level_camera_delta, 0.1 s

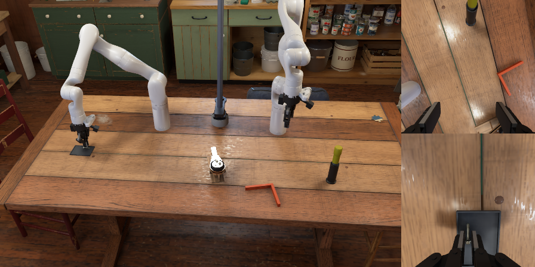R -669 1253 1606, 0 100 0, -14 0 -99, 10. L 361 1009 1415, 0 100 0, -39 0 -92, 81. Camera 2060, -2 60 80, 100 4 0

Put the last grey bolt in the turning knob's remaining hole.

R500504500
